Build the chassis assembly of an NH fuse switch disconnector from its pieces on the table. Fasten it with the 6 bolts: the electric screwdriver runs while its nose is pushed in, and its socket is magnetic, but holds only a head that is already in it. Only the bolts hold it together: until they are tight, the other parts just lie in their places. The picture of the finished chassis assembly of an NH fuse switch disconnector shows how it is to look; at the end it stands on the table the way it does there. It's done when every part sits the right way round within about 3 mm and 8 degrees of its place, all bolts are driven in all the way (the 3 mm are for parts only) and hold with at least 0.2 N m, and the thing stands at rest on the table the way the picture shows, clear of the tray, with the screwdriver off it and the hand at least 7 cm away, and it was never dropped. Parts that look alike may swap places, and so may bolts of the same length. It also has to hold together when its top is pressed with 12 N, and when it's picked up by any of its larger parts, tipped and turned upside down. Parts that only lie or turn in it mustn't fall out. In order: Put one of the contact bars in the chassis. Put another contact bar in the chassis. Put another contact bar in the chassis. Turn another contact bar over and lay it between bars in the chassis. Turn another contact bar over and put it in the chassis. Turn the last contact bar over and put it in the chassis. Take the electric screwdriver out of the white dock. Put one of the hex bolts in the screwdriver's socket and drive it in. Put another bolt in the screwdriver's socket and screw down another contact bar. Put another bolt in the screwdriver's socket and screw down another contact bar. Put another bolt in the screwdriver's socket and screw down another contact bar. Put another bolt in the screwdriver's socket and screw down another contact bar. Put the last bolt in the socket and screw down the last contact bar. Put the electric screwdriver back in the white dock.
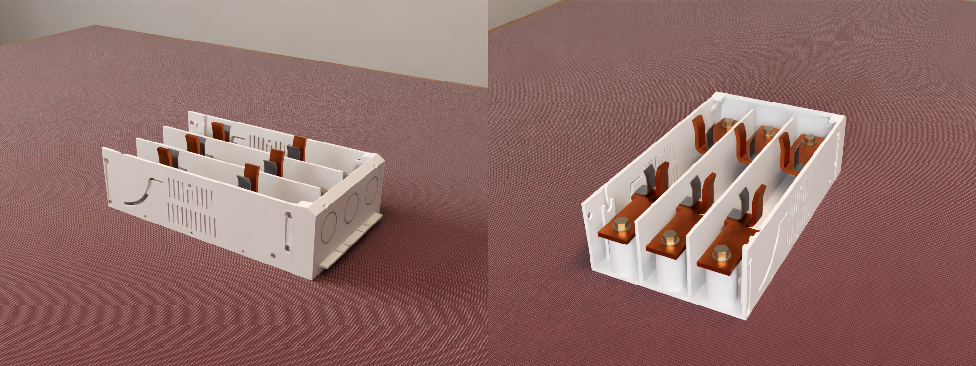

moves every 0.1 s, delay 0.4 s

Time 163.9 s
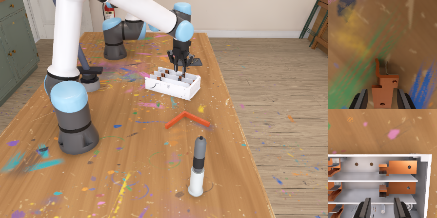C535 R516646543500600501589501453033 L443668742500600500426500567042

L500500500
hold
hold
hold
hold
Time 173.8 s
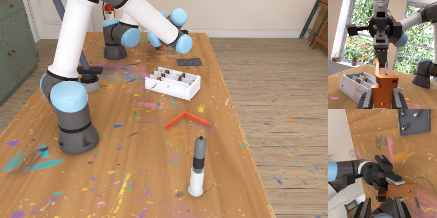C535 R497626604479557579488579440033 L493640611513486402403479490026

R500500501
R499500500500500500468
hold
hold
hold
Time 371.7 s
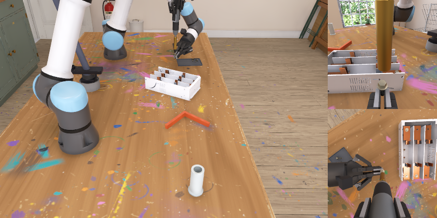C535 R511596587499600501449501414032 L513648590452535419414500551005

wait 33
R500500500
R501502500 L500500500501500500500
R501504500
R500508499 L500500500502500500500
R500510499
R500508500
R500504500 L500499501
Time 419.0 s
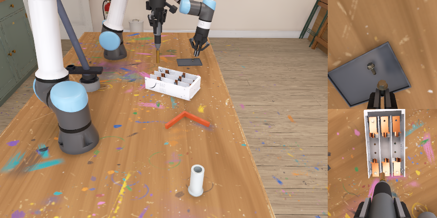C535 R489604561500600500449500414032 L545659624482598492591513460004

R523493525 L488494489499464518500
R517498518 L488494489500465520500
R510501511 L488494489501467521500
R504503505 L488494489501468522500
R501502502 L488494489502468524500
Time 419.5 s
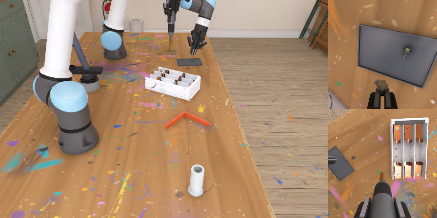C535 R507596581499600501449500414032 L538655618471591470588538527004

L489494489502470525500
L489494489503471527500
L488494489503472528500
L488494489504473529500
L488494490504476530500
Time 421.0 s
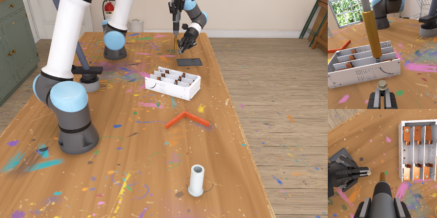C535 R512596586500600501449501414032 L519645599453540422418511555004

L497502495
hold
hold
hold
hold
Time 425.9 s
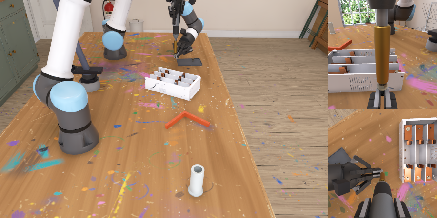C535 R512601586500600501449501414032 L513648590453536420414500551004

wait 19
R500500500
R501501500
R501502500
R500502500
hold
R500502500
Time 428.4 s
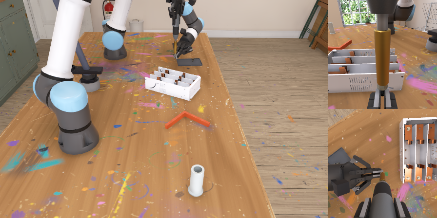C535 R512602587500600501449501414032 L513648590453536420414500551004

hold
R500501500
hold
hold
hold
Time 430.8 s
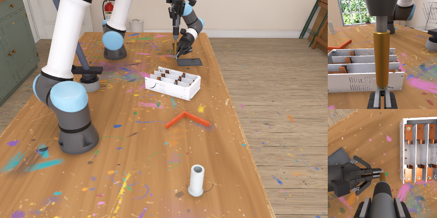C535 R512602587499600501449501414032 L513648590453536420414500551004

hold
hold
hold
hold
hold
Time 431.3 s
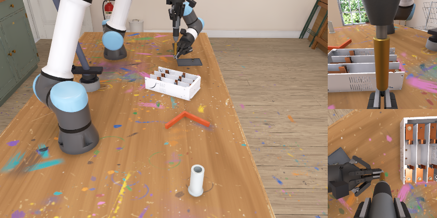C535 R512604587499600501449501414032 L513648590453537420414500551004

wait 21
R499502500 L500499500499500500514
R499500500
R500497500
hold
R500497500 L501500502
R500496500 L502499504
R501494497 L504497508
R502491492 L507494513500501499500
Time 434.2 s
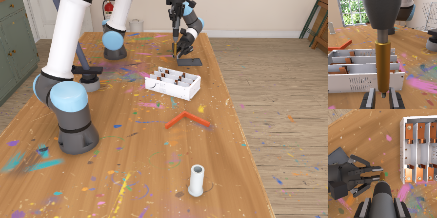C535 R512604587499600501449500414032 L513648590453536420414501551020

R505490485 L511493517500502495500
R508492475 L513494519499504489500
R511497464 L513497520498508482494
R513500457 L512500517498512475500
R514502454 L511503514498515471500
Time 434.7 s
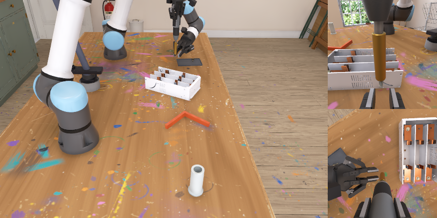C535 R512602585499600501449500414032 L515646593453536420414501551020

R514503453 L510504512499517468500
R515504453 L509504512499519468500
R515504454 L509504512499521469500
R515505455 L510505513500524469500
R512507462 L510505512501525470500
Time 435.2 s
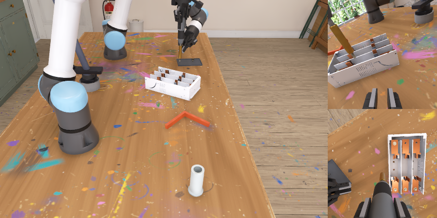C535 R518601565499600502449501414032 L522645603456551426431533564014

R509509470 L510504512502526472500
R505511481 L509504512503527474500
R503510489 L510504512504528474500
R501507496 L510504512504529476500
R500503499 L509503512505530478500
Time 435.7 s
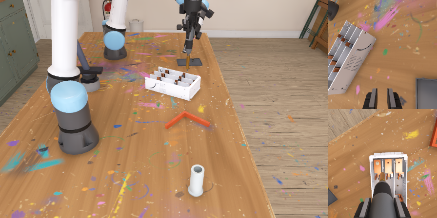C535 R526604541498600502449501414032 L527648610465574442491559580014

R499501501 L510504513506531479500
L510504513507532481500
R500499500 L510504513509534482500
L510504513510534484500
L510505512510533486500
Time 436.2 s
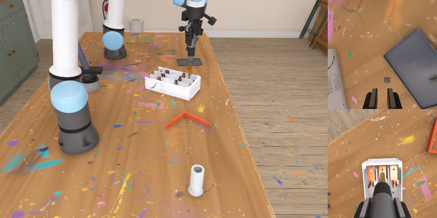C535 R528609535498600501449500414032 L532650617478590463558543569014

L509507511510530488500
L507511510509526491500
L505515507507520494500
L502518504505512496500
L501517502503506498500
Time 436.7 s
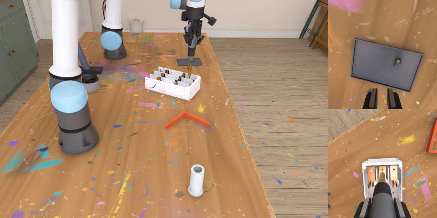C535 R528609535498600502449500414032 L537652624491598485595513528014

L500512500
L500507500
L500503500
hold
hold
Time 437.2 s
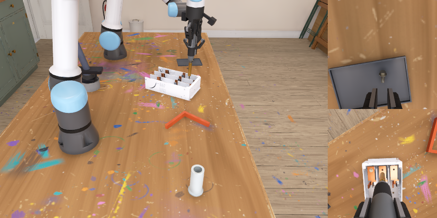C535 R528609535498600502449500414032 L540660628500600500600500490014

hold
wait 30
R500502500
R501506500
R501511500
R501514499
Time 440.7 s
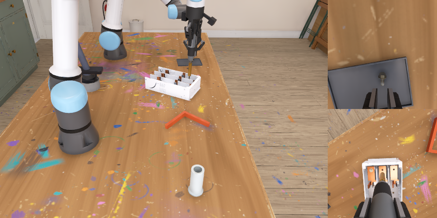C535 R528609535498600502449500414032 L540661628500600500600500490014

R500512499
R500507500
R500504500
hold
hold
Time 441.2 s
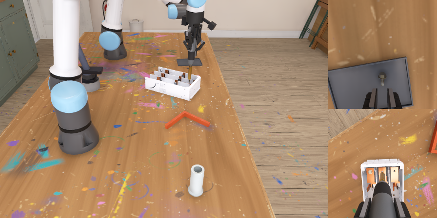C535 R528615535498600501449500414032 L540661628500600500600500490014

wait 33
R500500500
R500502500
R500502500
R500502500
R500502500
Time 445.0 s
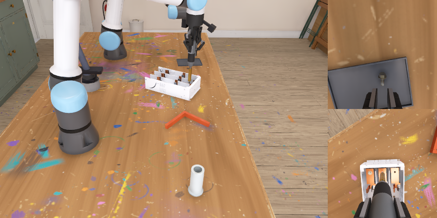C535 R528616535498600502449500414032 L540661628500600500600500490014

R500503500
R500502500
R500502500
R500502500
R500502500
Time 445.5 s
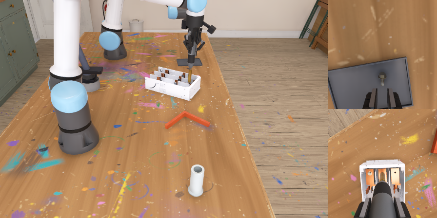C535 R528618535498600501449500414032 L540661628500600500600500490014

R500501500
hold
hold
hold
hold
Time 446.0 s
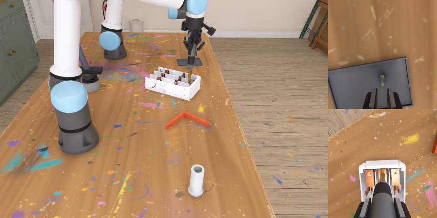C535 R528620535498600501449500414032 L540661628500600500600500490014

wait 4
R500501500
R500504500
R500506500
R500507501
hold
R499505500
hold
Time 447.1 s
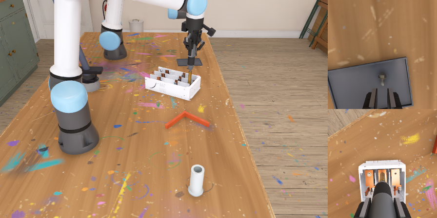C535 R528621535498600501449500414032 L540661628500600500600500490014

R499506500
hold
R500506500
hold
hold
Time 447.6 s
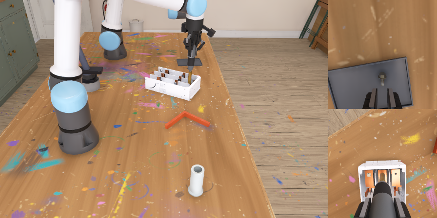C535 R528622535499600501449500414032 L540661628500600500600500490014

hold
R500506500
hold
R499506500
hold
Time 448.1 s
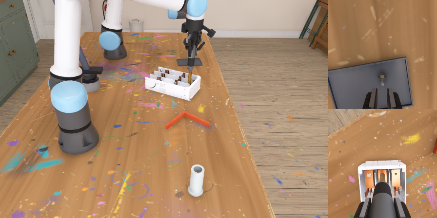C535 R528622535498600501449500414032 L540661628500600500600500490014

R500506500
hold
R500506500
hold
hold
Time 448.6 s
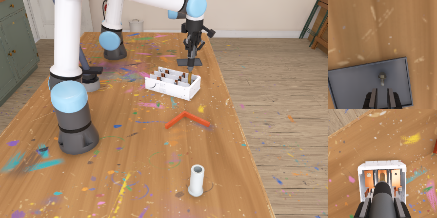C535 R528622535499600501449500414032 L540661628500600500600500490014

R500506500
hold
hold
R500506500
hold
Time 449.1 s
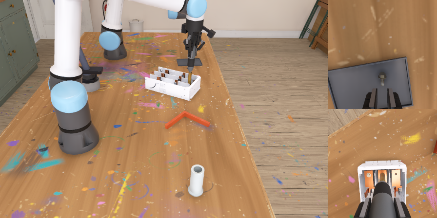C535 R528623535498600501449500414032 L540661628500600500600500490014

hold
R499506500
hold
R500506500
hold
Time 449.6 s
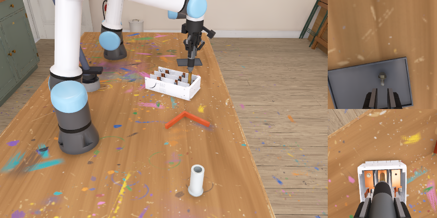C535 R528623535498600501449500414032 L540661628500600500600500490014

hold
hold
hold
hold
hold
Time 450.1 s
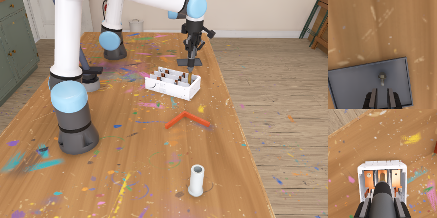C535 R528623535498600501449500414032 L540661628500600500600500490014

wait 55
L500501500
R500505500 L500504500
R500504500 L500509500
R500501500 L500514500
R500498500 L500516499
R499495500 L500515500
R499490500 L500511500
R500481500 L500506500
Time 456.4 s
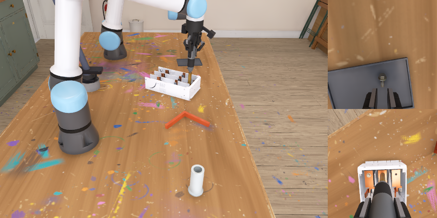C535 R528623535498600501449500414032 L540663628500600500600500490014

R500475500 L500502500
R500476500
R500480500 L500500500500500500486
R500487500
R500492500
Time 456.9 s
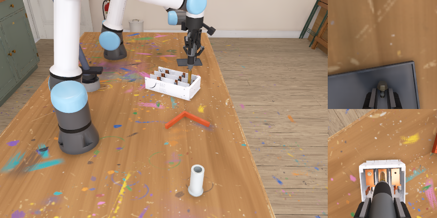C535 R528618535499600502449501414032 L540670628500600500600500490014

R501496500
hold
hold
hold
hold
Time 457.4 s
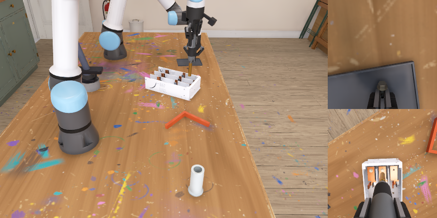C535 R528610535498600502449501414032 L540670628500600500600500490005

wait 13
R500499501
R499498504 L500497500
R497496510 L499491500500499500500
R494493519 L499483499499497501500
R491490528 L499478498498495502500
R488487537 L497477496495488504500
R486485542 L494480493492480506500
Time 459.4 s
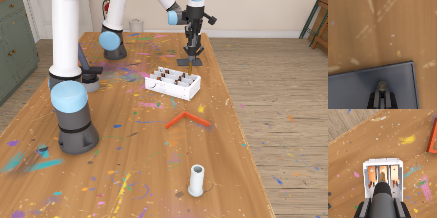C535 R528609536498600502449501414032 L540669628500600500600500490005

R486485545 L492486490490474510500
R486485546500500500500 L491492487489469513500
R485485546 L490494487489466516500
R485485545 L489494487490466518500
R487488543 L490494486491467519500
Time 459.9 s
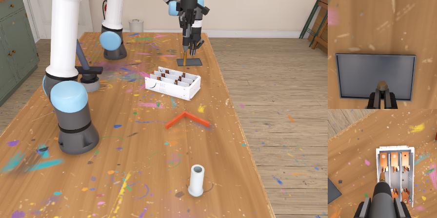C535 R522603555499600501449500414032 L538658626495599491599506514005

R488491538 L490495486491468521500
R491496529 L490495487492469523500
R494500520 L490494487494470525500
R497503511500500500500 L490494486495471527500
R499502504 L490494487496473528500
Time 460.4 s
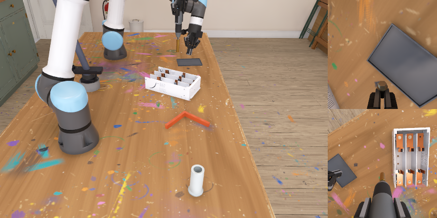C535 R514595579499600500449500414032 L533655618479591465566540564005

L490494487497474530500
R501500499 L490494487497475532500
L490494487498477533500
L490494487499479534500
L491494487500481535500
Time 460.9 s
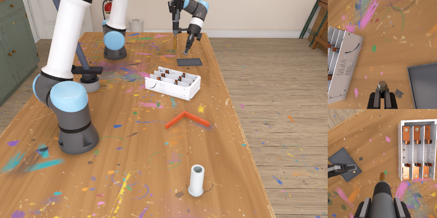C535 R511596587499600500449500414032 L527651611465573441498562578005

L491494488500483535500
L490495487501486535500
L489496485501489533500
L488498482501492527500
L487501480500495519500
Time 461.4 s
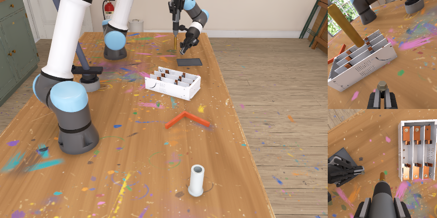C535 R512596587499600500449500414032 L522648604455547424434540564005

L488503480500497510500
L489504482500499504500
L493503488
L496502493
hold
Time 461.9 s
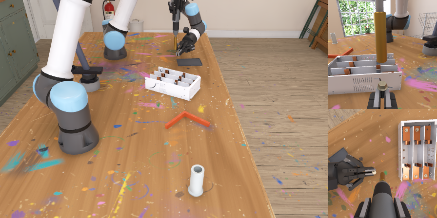C535 R512596587499600500449500414032 L516646595450526417415503552005

hold
hold
hold
hold
hold
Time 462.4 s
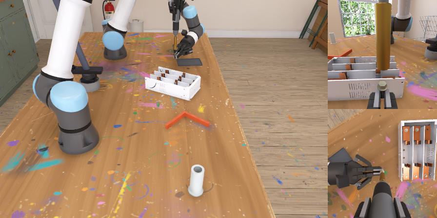C535 R512596587499600500449500414032 L513648589450524417414500551005

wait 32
R500500500
R500502501
R500504501
R500508501
R500510500
R500509500
R500505500
R500502500
hold
